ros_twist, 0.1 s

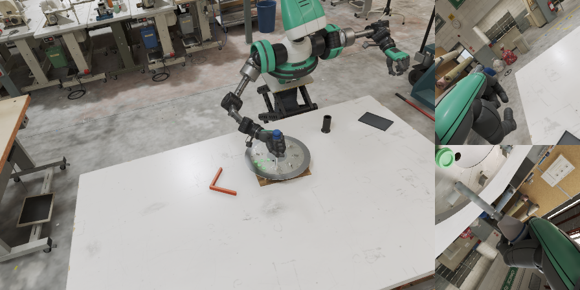R 722 -378 177, 99 -9 -8, 8 99 -13, 0, tips 35 64 102, 20 38 69, 5 36 69, -9 32 64, -22 30 62. L 529 298 270, 42 0 -91, -91 1 -42, 2, tips 17 -34 106, 18 -60 108, 7 -43 74, -10 -40 66, -21 -39 59. Base. Camera 1561 -770 1064, -75 12 -66, 26 96 -13

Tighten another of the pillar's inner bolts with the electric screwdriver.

right_twist: {linear: {x: 0.000, y: 0.000, z: 0.000}, angular: {x: 0.00, y: 0.00, z: 0.00}}
right_gripper: {position: 0.000}
right_thumb: {thumb_x: 0.000, thumb_y: 0.000, thumb_z: 0.000}
right_index: {index_x: 0.000, index_y: 0.000, index_z: 0.000}
right_middle: {middle_x: 0.000, middle_y: 0.000, middle_z: 0.000}
right_ring: {ring_x: 0.000, ring_y: 0.000, ring_z: 0.000}
right_little: {little_x: 0.000, little_y: 0.000, little_z: 0.000}
left_twist: {linear: {x: 0.000, y: 0.000, z: 0.000}, angular: {x: 0.00, y: 0.00, z: 0.00}}
left_gripper: {position: 0.003}
left_thumb: {thumb_x: 0.000, thumb_y: 0.000, thumb_z: 0.000}
left_index: {index_x: 0.000, index_y: 0.000, index_z: 0.000}
left_middle: {middle_x: 0.000, middle_y: 0.000, middle_z: 0.000}
left_ring: {ring_x: 0.000, ring_y: 0.000, ring_z: 0.000}
left_little: {little_x: 0.000, little_y: 0.000, little_z: 0.000}
cmd_vel: {linear: {x: 0.000, y: 0.000}, angular: {z: 0.00}}
